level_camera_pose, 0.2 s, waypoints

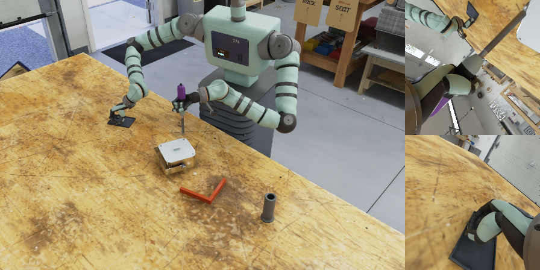R -405 1017 1406, -11 96 -26, -96 -4 27, 0, tips 15 33 91, 16 44 92, 6 37 59. L -112 787 1182, -60 8 -80, 79 -8 -60, 0, tips 30 -55 85, 17 -30 60, 5 -29 59. Base. Camera 1026, 0 61 79, 100 0 0
R399754601489596474404496527000t500500500i500500500m500500500 L472697545440508420579492440000t500500500i500500500m500500500 B500500500

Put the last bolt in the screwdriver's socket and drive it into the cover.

R399753601489596474404496527000t500502499i500498499m500500501 L472697545440508420579493440000t499493496i501491483m500490489
